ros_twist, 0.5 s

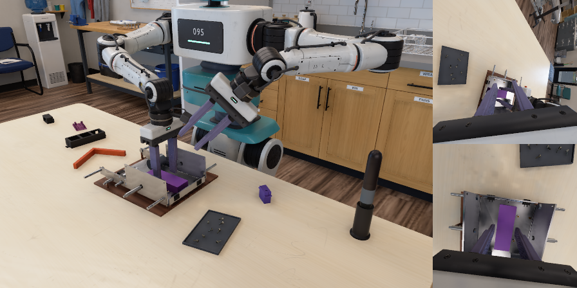R 404 93 54, 0 -1 -100, 100 8 0, 56. L 439 251 227, 41 -57 -71, 41 -58 70, 41. Base. Camera 990 831 577, -67 -61 -42, -67 75 -1

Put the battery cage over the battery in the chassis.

right_twist: {linear: {x: -0.005, y: -0.067, z: 0.140}, angular: {x: 0.00, y: -0.04, z: -0.23}}
right_gripper: {position: 0.070}
left_twist: {linear: {x: 0.000, y: 0.000, z: 0.000}, angular: {x: 0.00, y: 0.00, z: 0.00}}
left_gripper: {position: 0.041}
cmd_vel: {linear: {x: 0.000, y: 0.000}, angular: {z: 0.000}}
